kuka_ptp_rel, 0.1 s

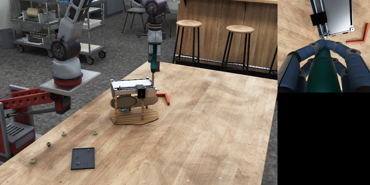R joints 5 21 92 0 67 -120, 841 -48 325, 0 0 -100, -42 91 0, 0, tips 21 -4 144, 18 7 145, -18 4 145, -18 -8 145. Torso joints 380. Base. Camera 1390 -1491 825, -36 84 -40, 91 41 2

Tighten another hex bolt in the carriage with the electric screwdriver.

PTP_REL {A1 0.01, A2 -0.06, A3 -0.08, A4 0.00, A5 0.13, A6 -0.01}
